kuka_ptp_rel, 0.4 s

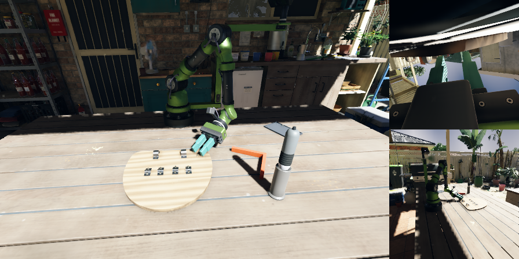R joints -49 44 -1 129 -106 80 -31, 341 80 35, 65 -66 -38, 71 70 0, 28. Camera 906 29 422, -88 5 -47, 7 100 -2

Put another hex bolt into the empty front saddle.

PTP_REL {A1 0.12, A2 0.59, A3 -0.07, A4 -0.15, A5 -0.27, A6 -0.15, A7 0.53}
